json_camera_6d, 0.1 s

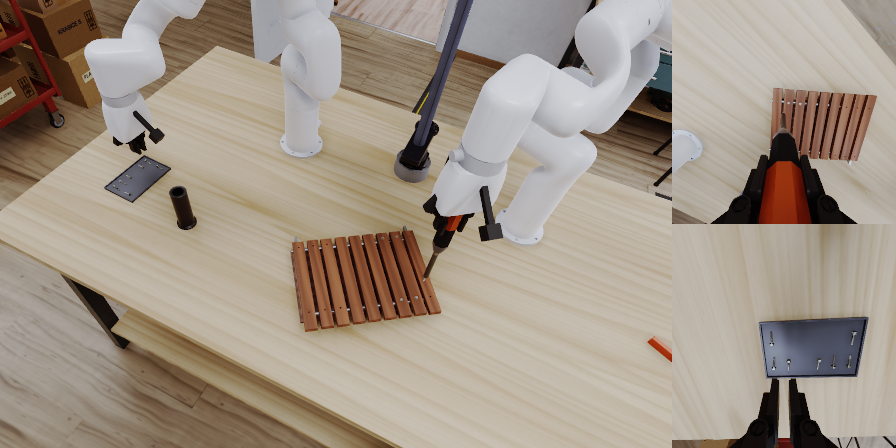R -517 -209 1136, -11 56 82, -52 67 -53, 9. L 208 -8 793, -9 61 78, -96 15 -22, 31. Camera 887, 8 -62 -78
{"right": {"position": [-0.517, -0.209, 1.136], "rotation": [0.848, 0.483, -0.217, -0.518, 0.669, -0.534], "gripper": 0.009}, "left": {"position": [0.208, -0.008, 0.793], "rotation": [0.251, 0.775, -0.580, -0.964, 0.145, -0.223], "gripper": 0.031}}

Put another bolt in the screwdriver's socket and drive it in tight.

{"right": {"position": [-0.538, -0.206, 1.152], "rotation": [0.833, 0.534, -0.146, -0.521, 0.668, -0.531], "gripper": 0.010}, "left": {"position": [0.228, 0.009, 0.791], "rotation": [0.267, 0.770, -0.579, -0.960, 0.162, -0.228], "gripper": 0.000}}
